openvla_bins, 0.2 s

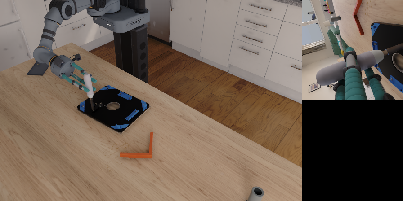R -270 -65 1201, 81 53 -23, -46 83 31, 45. Base. Camera 1651, 0 -77 -64

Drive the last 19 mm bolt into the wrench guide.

128 131 131 128 128 128 60 128 128 128
